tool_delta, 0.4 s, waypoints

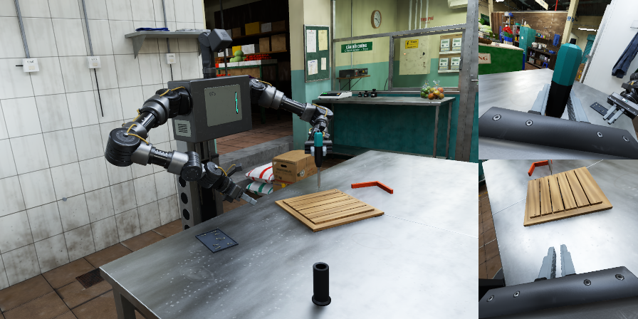R 13 502 1283, 72 64 27, 37 -2 -93, 10. L 286 350 1362, -19 1 -98, -98 0 19, 32. Base. Camera 588, -2 25 97, 100 7 0

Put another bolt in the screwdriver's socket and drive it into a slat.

R426512423503449497500 L486427480501500501468 B500500500
